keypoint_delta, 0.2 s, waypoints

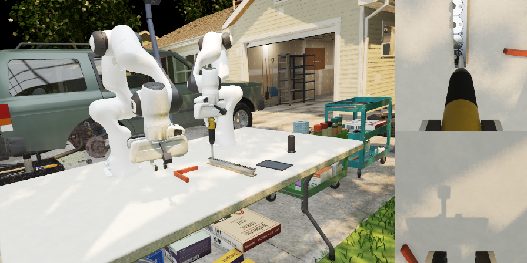R -151 287 922, -5 99 12, -92 1 -39, 24. L 54 233 1419, -4 100 -5, -79 -6 -62, 33. Camera 447, -1 19 98, 100 8 0

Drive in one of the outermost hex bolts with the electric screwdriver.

R500500500 L501504499524502522472498481
